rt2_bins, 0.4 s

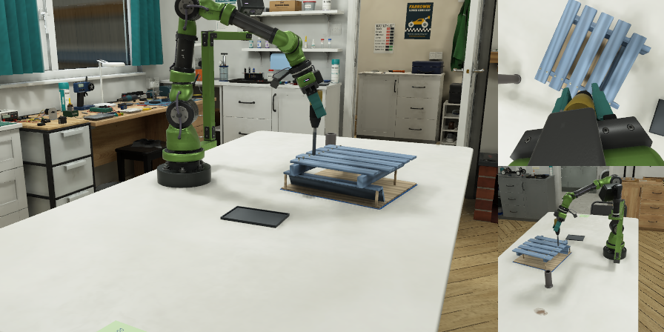R 395 138 226, 38 20 -90, 42 -91 -2, 41. Camera 847 -1303 430, -42 88 -24, 90 43 0

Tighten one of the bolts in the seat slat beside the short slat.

0 128 129 124 128 128 128 201
